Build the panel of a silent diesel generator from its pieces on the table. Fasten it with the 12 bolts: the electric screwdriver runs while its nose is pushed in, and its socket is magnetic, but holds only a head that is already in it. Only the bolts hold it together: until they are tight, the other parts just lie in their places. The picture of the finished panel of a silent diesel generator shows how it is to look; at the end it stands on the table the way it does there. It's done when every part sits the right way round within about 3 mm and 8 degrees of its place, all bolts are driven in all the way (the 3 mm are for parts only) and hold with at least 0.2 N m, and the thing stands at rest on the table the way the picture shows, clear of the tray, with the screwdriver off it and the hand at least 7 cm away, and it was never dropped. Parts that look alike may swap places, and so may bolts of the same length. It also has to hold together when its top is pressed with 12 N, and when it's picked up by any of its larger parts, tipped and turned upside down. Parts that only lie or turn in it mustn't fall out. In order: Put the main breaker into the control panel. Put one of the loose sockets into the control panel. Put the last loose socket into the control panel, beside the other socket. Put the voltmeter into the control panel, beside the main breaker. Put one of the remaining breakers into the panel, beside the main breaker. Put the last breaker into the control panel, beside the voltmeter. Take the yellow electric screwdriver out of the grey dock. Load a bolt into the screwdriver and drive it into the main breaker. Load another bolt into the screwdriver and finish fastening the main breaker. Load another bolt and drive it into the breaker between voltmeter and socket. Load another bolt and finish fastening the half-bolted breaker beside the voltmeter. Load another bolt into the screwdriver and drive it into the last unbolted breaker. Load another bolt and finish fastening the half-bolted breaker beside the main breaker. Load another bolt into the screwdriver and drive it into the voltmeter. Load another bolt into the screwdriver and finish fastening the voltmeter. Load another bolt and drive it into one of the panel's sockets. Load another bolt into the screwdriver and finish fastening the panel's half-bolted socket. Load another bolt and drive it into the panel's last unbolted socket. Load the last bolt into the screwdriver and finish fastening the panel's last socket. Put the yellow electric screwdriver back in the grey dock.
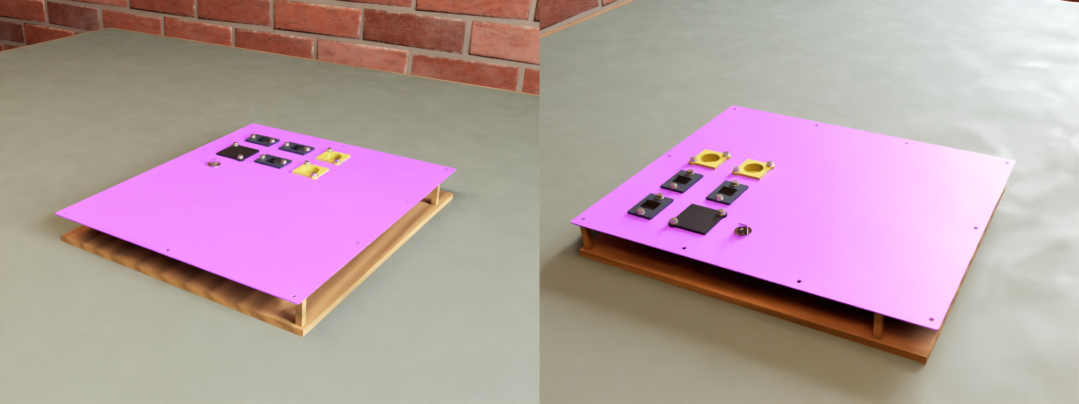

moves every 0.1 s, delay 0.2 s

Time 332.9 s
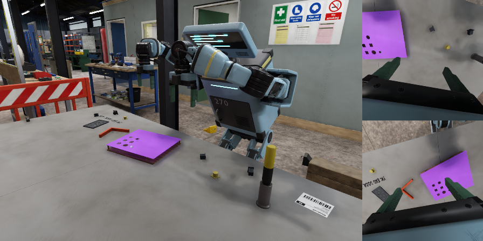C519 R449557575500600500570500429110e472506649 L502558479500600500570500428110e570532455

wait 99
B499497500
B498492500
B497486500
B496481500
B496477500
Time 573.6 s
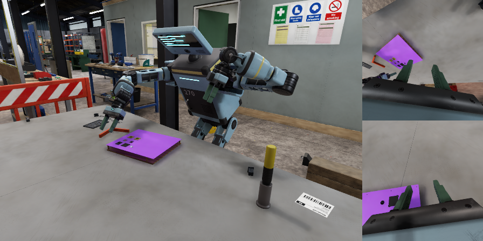C519 R400606526466574442411495545054e413551633 L530559499459591491522500403049e623541511

R479503548515493499504
R480504548515493499500
R480503548515493499500
R479503549515493499500
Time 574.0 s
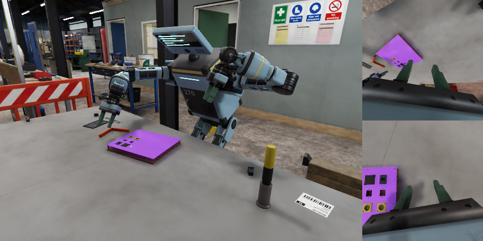C519 R391608547472586457407487534057e408547646 L530559499459591491522500403049e623541511

R479504550515493499500e496492522
R478503551515494499500
R478502550515494499500
R478502549515493499500
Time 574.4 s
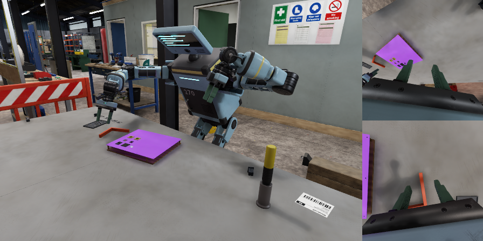C519 R382609569478594474404482519058e405544658 L530559499459591491522500403049e623541511

R478500549515493499500
R479500549515493499500
R479501549515493499500
R478501549515494500500
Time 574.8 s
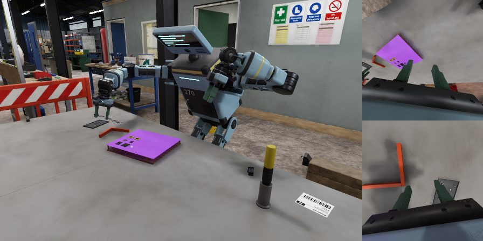C519 R372609591481598494402481505058e405542667 L530559499459591491522500403049e623541511

R478501549515494500500e501495512
R478500548515493499500 Le499502499
R478501549515493499500e500498510
R478502550515493499500
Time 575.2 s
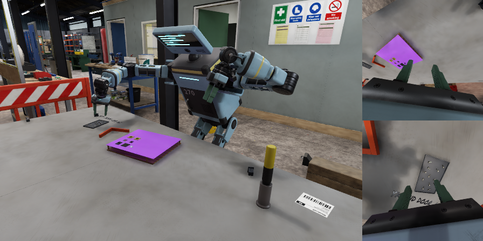C519 R362610613481597514402482491058e405541673 L530559499459591491522500403049e623540511

R477497549515493500500
R478500549515494500500
R478500548515494499500
R478500548515493499500
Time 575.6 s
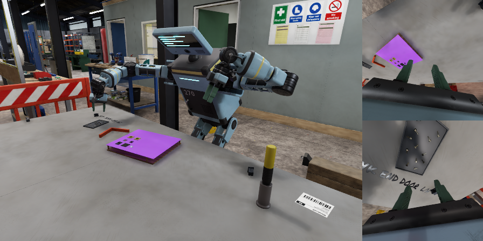C519 R352610635480592533404488476058e405541678 L530559499459591491522500403049e623542511

R480501545514493500500
R481501540513494500500
R484500533510495500500e500500502
R490499522507497500500 Le500499500
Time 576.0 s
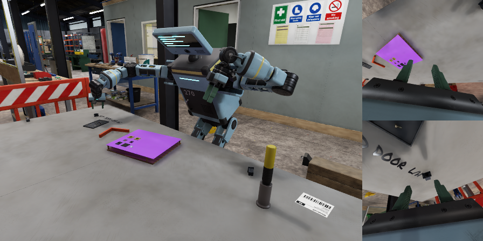C519 R343610655477583551407495465058e405542682 L530559499459591491522500403049e623542511

R494500513504498500500e500499501
R498501506
hold
hold
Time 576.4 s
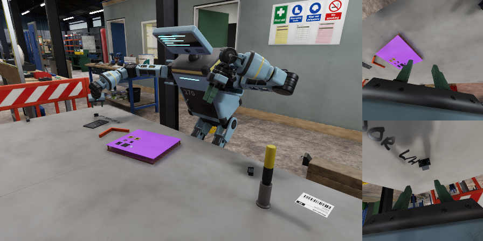C519 R338611667475577559409501459058e406543684 L530560499459591491522500403049e623541511

hold
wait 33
R500501499
R499503496
R498507493
